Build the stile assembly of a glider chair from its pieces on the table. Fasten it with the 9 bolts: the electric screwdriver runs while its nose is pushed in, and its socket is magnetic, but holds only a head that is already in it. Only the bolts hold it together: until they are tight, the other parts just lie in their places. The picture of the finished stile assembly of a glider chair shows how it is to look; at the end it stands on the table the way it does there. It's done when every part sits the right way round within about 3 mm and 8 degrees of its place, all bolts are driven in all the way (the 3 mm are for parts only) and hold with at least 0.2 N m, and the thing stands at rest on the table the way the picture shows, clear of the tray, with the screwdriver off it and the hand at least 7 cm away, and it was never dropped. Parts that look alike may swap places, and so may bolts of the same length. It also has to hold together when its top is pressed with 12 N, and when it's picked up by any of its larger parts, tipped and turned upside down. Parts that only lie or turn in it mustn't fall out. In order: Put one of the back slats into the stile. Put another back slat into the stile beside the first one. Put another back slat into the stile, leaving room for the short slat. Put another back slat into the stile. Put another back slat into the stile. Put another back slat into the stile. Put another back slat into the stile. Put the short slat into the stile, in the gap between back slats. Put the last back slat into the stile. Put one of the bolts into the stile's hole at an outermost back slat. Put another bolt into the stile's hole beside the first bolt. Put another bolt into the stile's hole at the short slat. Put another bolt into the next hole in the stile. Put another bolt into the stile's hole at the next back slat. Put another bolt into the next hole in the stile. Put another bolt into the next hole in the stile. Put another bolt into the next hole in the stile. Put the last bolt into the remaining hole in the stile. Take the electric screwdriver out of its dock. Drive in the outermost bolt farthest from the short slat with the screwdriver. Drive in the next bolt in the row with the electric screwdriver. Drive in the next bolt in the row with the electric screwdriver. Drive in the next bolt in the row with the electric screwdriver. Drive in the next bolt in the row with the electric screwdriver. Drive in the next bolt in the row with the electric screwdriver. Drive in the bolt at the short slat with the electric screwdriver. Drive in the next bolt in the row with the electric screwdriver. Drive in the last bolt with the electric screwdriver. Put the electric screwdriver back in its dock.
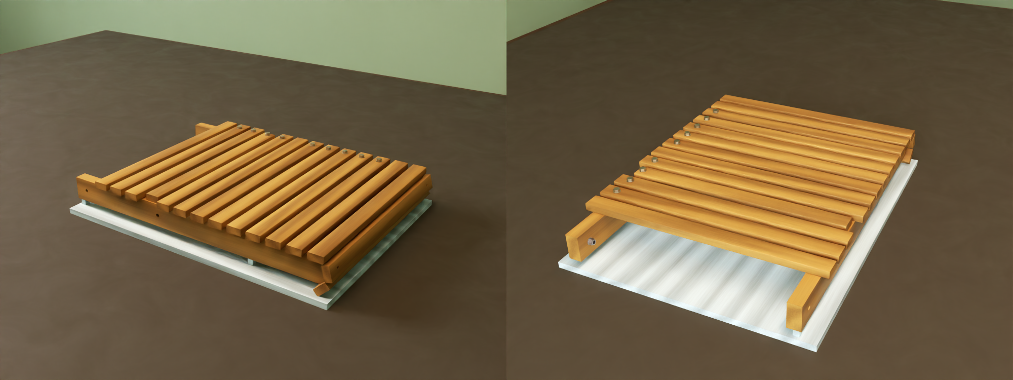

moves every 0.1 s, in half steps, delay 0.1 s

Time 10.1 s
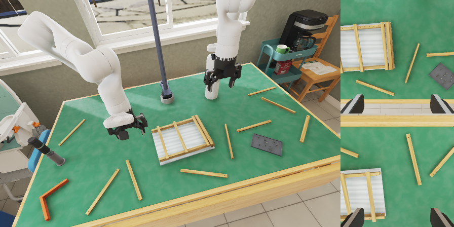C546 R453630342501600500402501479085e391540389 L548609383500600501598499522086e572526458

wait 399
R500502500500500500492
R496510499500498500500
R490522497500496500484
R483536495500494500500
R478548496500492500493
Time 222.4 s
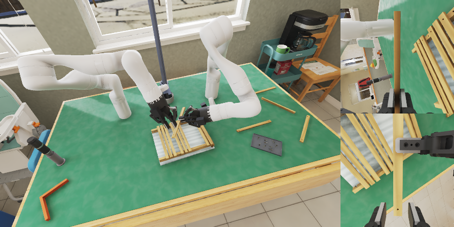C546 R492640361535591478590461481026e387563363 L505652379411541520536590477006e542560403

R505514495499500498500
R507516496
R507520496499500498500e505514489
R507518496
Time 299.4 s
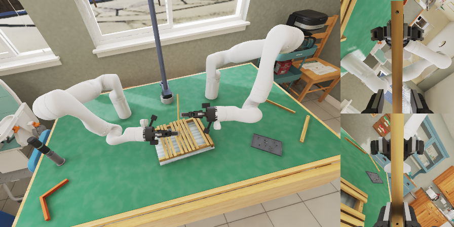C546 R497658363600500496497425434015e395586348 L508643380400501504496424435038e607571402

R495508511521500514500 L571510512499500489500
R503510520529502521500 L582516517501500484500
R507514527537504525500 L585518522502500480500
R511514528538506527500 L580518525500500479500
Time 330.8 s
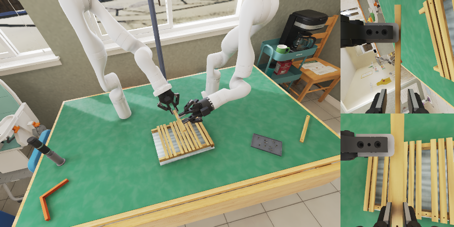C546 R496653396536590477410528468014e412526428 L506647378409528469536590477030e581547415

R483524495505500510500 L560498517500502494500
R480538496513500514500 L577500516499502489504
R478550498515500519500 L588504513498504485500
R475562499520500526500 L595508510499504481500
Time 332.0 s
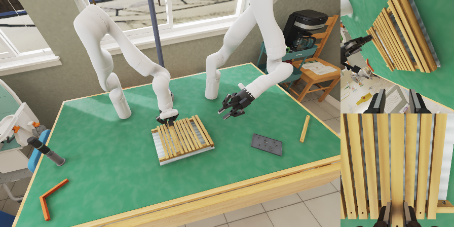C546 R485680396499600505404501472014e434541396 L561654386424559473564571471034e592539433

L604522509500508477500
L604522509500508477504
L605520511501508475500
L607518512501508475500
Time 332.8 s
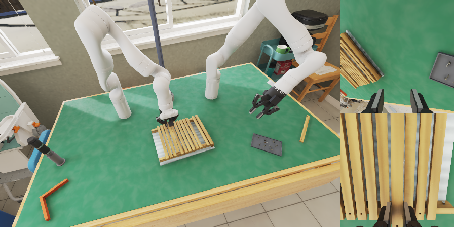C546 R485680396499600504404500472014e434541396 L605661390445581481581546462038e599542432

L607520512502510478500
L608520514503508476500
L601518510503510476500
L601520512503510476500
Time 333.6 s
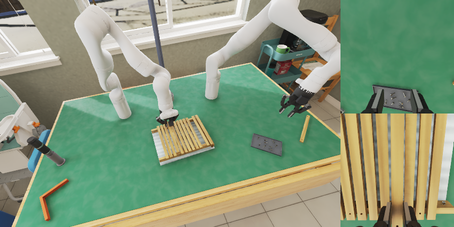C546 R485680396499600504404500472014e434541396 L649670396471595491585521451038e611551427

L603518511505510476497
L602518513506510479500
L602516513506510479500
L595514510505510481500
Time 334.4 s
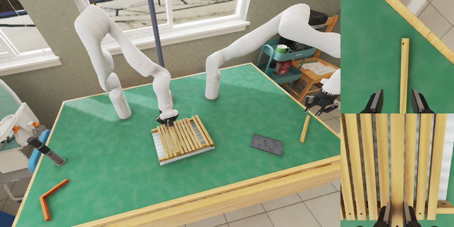C546 R485680396499600504404500472014e434541396 L687676400498600500580502440040e622563422

hold
hold
hold
hold
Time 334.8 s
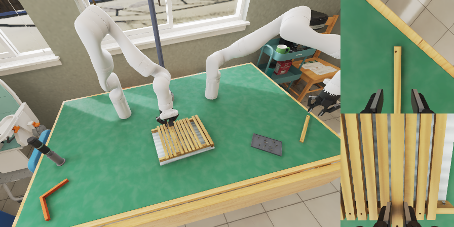C546 R485680396499600504404500472014e434541396 L691677401500600501580500440040e623565421

hold
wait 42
R500502500 L499504498500500500497
R500504500 L495510495
R499506502 L491522489500502500493
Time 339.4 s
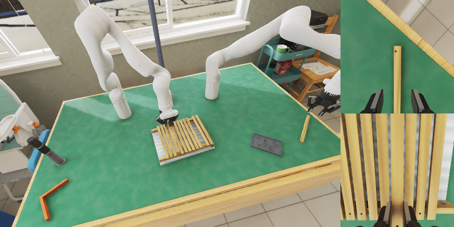C546 R485680396499600504404501472014e434541396 L691677400501600501580500440040e623564421

R499508504 L486532484
R499512504502500501500 L483540479
R499514504 L482546474
R499514502 L482550474
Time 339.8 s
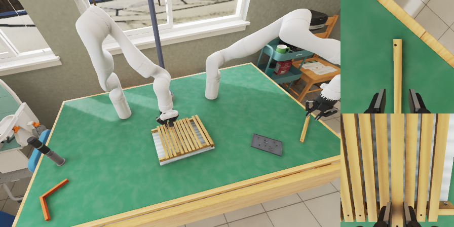C546 R485682396499600505404500472014e435542395 L688683397501600501579500439033e623567418

R501512502 L483550479
R501512502 L489540487
R501510502 L492530491
L495520495
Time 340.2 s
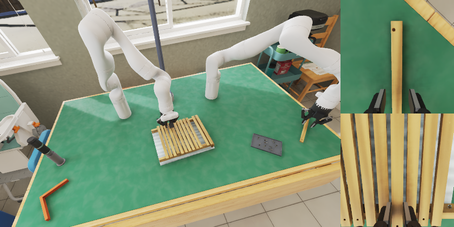C546 R485685397499600505404500472014e437543394 L685693393500600501579500439033e623571414

R498504499 L497512497
L500508500
R500502500502500501500 L500504500
hold
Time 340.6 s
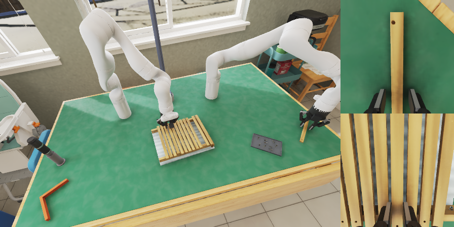C546 R485686397499600505404501471014e438543394 L684697392501600501579500439033e623573413

hold
L500498500500500500467
R500502500
hold
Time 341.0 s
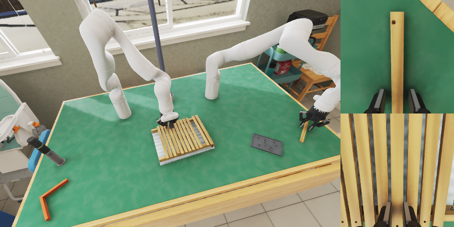C546 R485686397499600505404500472014e438543394 L684697392500600501579500439029e623573413

hold
hold
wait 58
R500500500500500500514
R500500500500500500505
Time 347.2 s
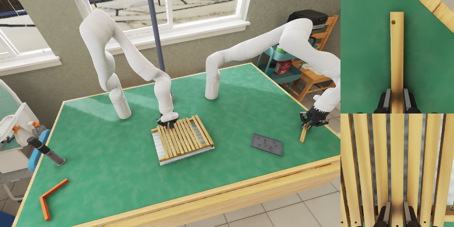C546 R485686397499600505404501472014e438543394 L685697392501600501579500439015e623573413

hold
R500500500
R500498500 L500498500
R500492500 L500490500
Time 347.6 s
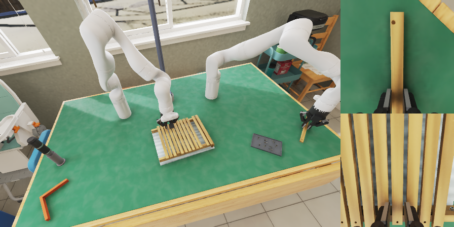C546 R485686397499600505404500472020e438543394 L684697392501600501579500439015e623573413

R500486500501498498500 L500480500
R501480498499492496500 L498472499
R500474494498482491503 L488466499499500502500
R501468488498474485500 L473458499500498506500
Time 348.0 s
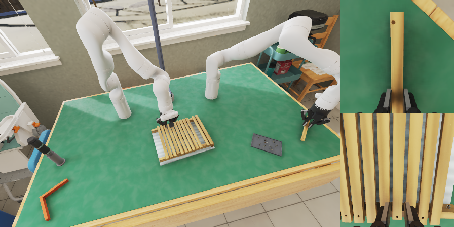C546 R485683397501600505405503468020e435542395 L684692392501600501579500439015e622571414

R501468484497464480503 L457456498501498511500
R501472482494454476500e418494473 L442464498502498515500
R505474476492448471500e402508451 L428470496501496519500
R505478476488444468500e393520438 L413476492502496523500
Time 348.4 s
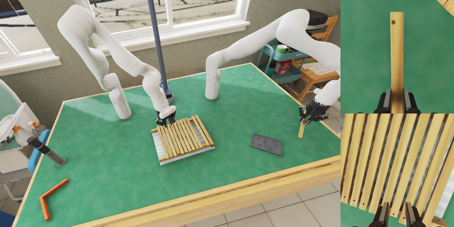C546 R485676393515599503420514442023e422539393 L674684392493600501580507440015e618565416

R505478474485442466500e392528442 L403480491503496526500
R505478476482444468505 L401484490503496526500
R505476476480446469504 L406482494501496525500
R505478474476446468500 L404484493501496525500
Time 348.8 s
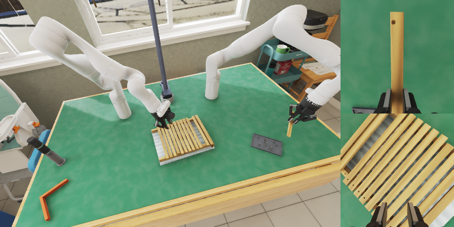C546 R486671388536593503454520413028e401543383 L655680390476597502580521443015e614561416

R504478472470446466500 L401482490503496526500
R503476474468446466500 L398480492503496526500
R505474474464448467500 L396480493502496528500
R504476472462450466505 L396480491502496528500
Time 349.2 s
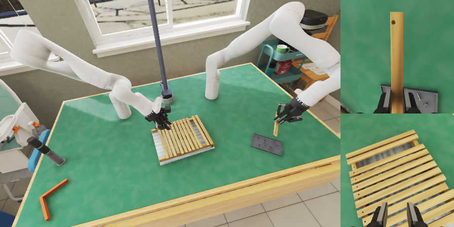C546 R487666382556583502496505400027e383549378 L634676389459591503576536446015e611559417

R503476476461454468503 L398480492503498526500
R501478475462464473500 L412482494504498522500
R502482484467470476500 L428486496503498520500
R501482484469474479500 L437488496503496518500
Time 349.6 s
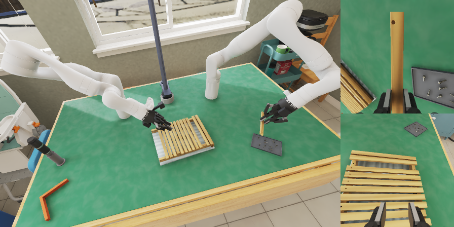C546 R488661377572569500524475406030e370555376 L614672387444583504570550448015e608557416

R498486485472478482500 L440490498502498515500
R502484484471480484500e526476518 L447490497502498515500
R501488484473482484500e526484510 L451488496502498515500
R502486486473482484500e524488503 L449490498502498513500
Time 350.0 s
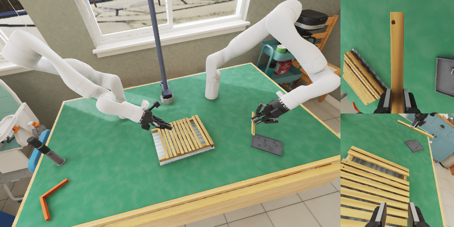C546 R488658374581559499534452419030e374550381 L602670386435576504565558451015e606556416

R500486485471484484506e520496497 L445490495502498513500
R502486486469484483500e521500493 L445490495502498515500
R502486484468484482500e520504487 L445490497502498515500
R502486484468486482503e518508482 L443488496502498515500
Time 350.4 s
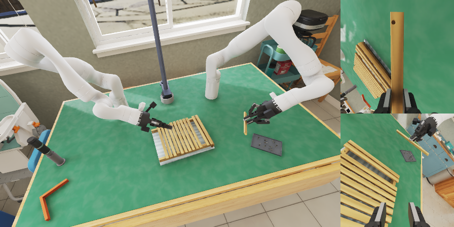C546 R488655371587549499537432436037e379548381 L591668385428569504559565452015e605556415

R502486484468486482500e519512478 L443486496502500515500
R504486485466486482500e519514476 L443486496502498515500
R504484485464488481500e520518473 L440488498504498516500
R502484484464490481500e523520471 L439488495504498516500
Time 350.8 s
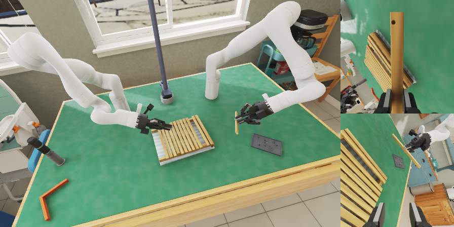C546 R489652368593537497533415459034e383550377 L578665385421561505552572454015e604557414

R501484484462490481500e523522469 L437488495502500515500
R502484486462490481500e524526467 L436488492502498515500
R502484484460492480500e522528467 L435488494503498518500
R502484484460492480505 L435486496503498518500
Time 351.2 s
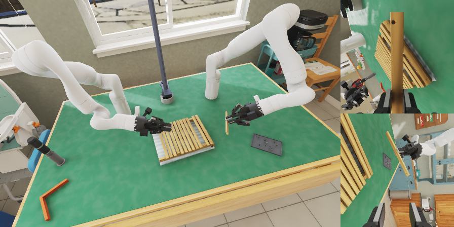C546 R489648365597523496523403487034e387554371 L565663383415552505545578456015e602557412

R502482484458494480500 L430484497503498520500
R501482484458496480500 L421482494504498522500
R501484484460496480496 L408482495506498524500
R500488485467498484500 L402480493506498524500
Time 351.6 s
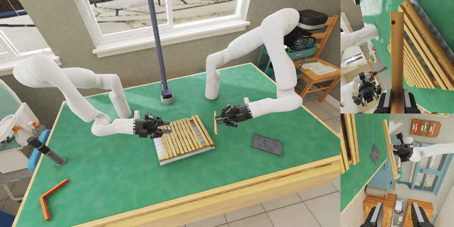C546 R489644361600509495509402518039e387562364 L549660382408538506533585459015e601560409

R499490489476500489500 L402480493506498524500
R500494494488500492500 L400480492505498526500
L399480490505498526500
L402480493506498524500
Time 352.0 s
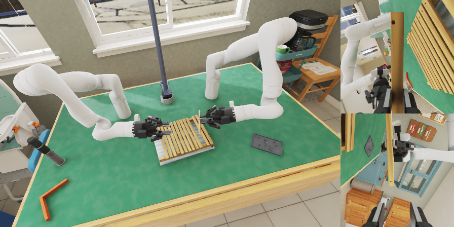C546 R489643359600501495502405533036e385568360 L528656381402521506517591463015e597565403

R500500500500500500500 L408482495504498522500
L422484496503498520500
L438488497503498518500
L457490496502498513500
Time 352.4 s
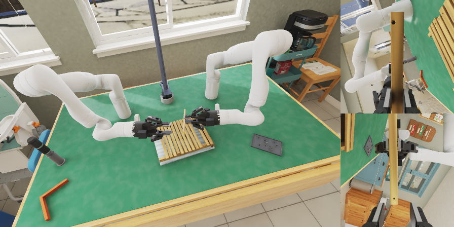C546 R489643359600501495502406533036e385568359 L510652380400505506503594466015e593571396

L469494499
L485496500501500502500
L496498499499500502500
hold
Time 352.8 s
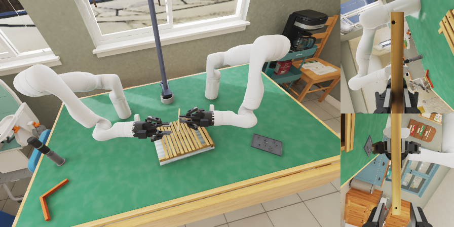C546 R489643359600501495502405533036e385568359 L504651380400500506498595467015e591574393

hold
hold
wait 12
R500500500500500500495
R502500501
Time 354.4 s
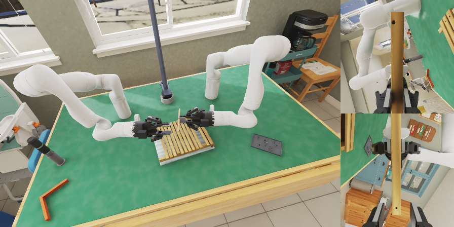C546 R489643359600501495502405533036e385568359 L504651379400500506498594467015e591575393

R506500502499500502491
R512500501
R516500501499500502500
R518502501
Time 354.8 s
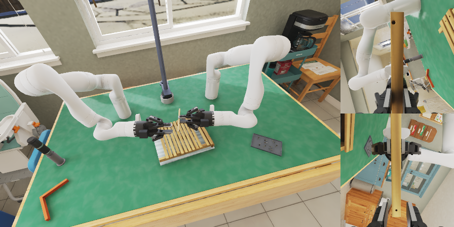C546 R491643359600502495503406533026e386568360 L504651379400500506498594467015e591575393

R520500502499500502500
R521500500501502504500
R521500500
R516500502
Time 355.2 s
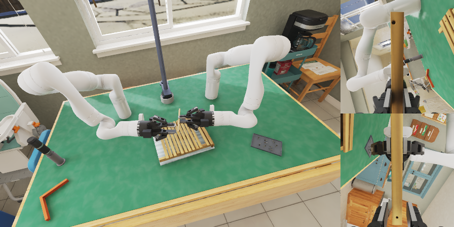C546 R495643359600504495505406533026e390567360 L504651379400500506498594467015e591575393

R510502501
R506500500
R504500499
R502500499
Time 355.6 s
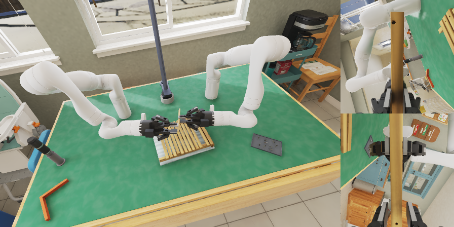C546 R497643360600504495505406533026e392566359 L504651379400500506498594467015e591575393

hold
hold
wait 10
R500500500500500500474
hold
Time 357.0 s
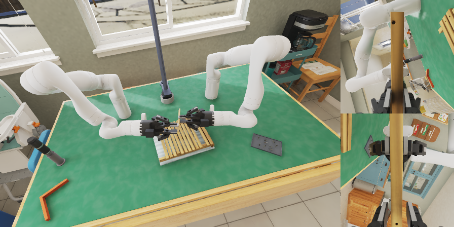C546 R498643359600504495505406533026e392566359 L504651379400500506498594467015e591575393

hold
hold
hold
hold
hold
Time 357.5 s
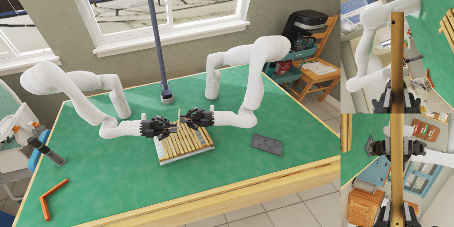C546 R498643359600504495505406533015e392566359 L504651379400500506498594467015e591575393

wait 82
L500500500501500498523
hold
hold
hold
hold
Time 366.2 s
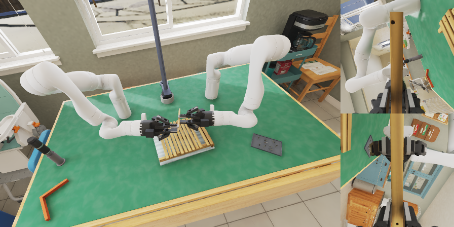C546 R498643360600504495505406533015e392567359 L504651379400501506499594467034e591574393

hold
L502500501
R498500499 L508500500
R494500500 L519500499
